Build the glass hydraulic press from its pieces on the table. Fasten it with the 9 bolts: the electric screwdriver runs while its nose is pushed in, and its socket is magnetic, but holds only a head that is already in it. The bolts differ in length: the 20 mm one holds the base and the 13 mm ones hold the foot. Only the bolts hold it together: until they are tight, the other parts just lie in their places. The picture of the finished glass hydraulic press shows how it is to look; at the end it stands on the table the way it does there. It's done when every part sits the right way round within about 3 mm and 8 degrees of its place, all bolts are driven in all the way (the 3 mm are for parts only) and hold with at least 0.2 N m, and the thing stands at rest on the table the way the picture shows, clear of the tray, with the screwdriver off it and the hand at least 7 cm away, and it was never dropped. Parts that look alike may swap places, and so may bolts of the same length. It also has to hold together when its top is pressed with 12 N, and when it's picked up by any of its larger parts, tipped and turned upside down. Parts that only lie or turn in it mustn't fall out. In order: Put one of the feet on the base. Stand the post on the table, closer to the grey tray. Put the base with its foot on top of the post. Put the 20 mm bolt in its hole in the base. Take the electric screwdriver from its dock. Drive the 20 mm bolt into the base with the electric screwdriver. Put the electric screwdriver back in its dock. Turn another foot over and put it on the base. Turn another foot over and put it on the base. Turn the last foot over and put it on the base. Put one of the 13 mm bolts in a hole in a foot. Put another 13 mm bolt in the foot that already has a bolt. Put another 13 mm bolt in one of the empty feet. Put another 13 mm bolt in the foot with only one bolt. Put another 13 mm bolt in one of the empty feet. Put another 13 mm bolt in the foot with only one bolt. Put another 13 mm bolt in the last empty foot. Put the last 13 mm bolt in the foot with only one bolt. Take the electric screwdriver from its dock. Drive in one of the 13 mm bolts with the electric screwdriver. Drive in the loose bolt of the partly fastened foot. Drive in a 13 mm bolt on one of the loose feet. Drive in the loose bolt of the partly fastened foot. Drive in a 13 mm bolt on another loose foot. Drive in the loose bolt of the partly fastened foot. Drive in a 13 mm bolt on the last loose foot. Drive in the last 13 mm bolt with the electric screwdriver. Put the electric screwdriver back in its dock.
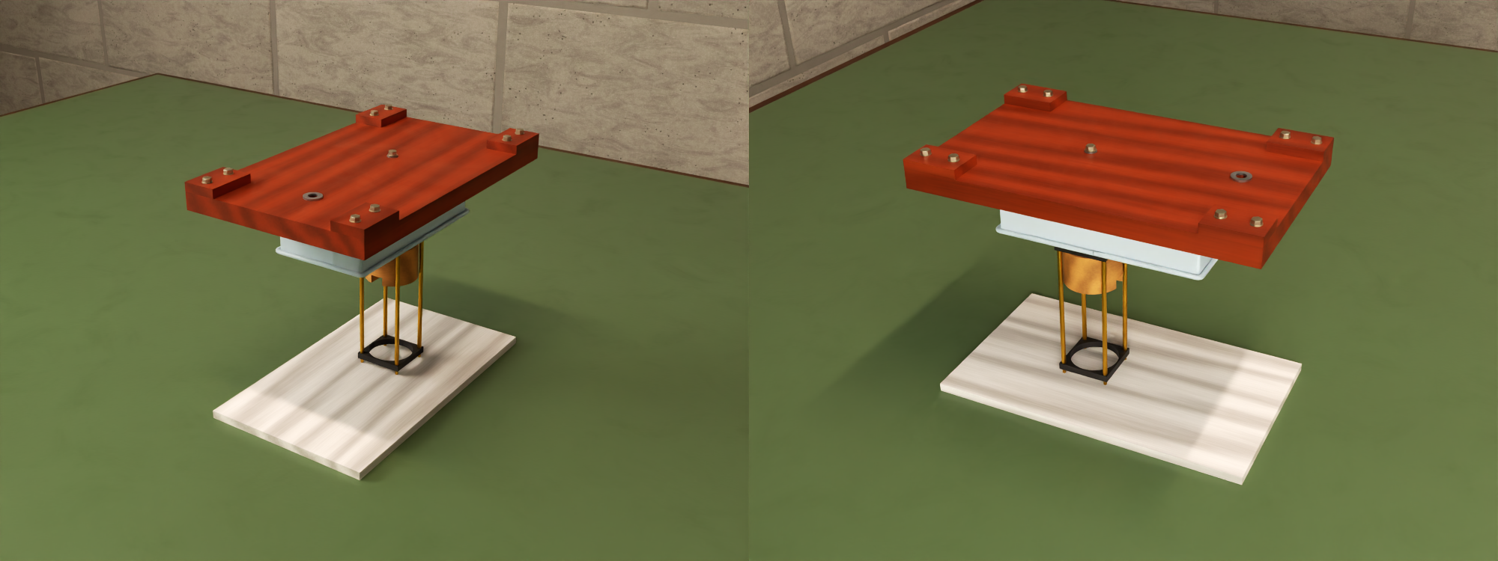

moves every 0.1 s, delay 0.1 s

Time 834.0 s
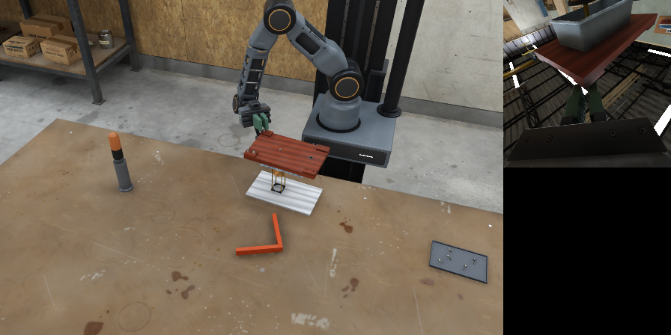C541 R516698529532480407595500532010e527628575

hold
hold
hold
hold
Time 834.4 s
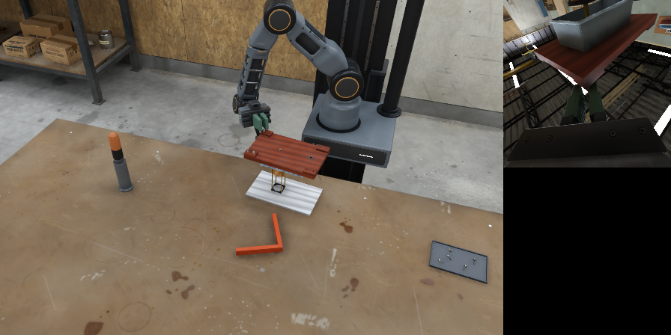C541 R516698529532480407595500532010e527628575

hold
hold
hold
hold
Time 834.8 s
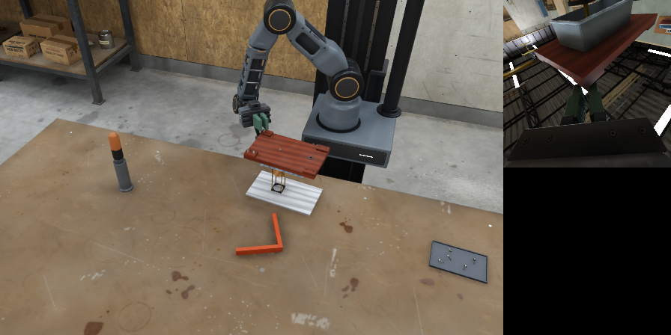C541 R516698529532480407595500532010e527628575

hold
hold
hold
hold
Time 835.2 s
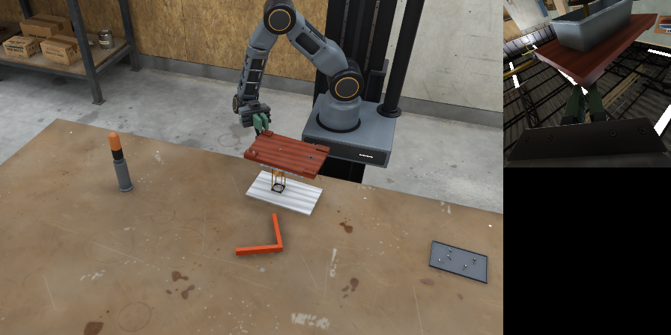C541 R516698529532480407595500532010e527628575

hold
hold
hold
hold
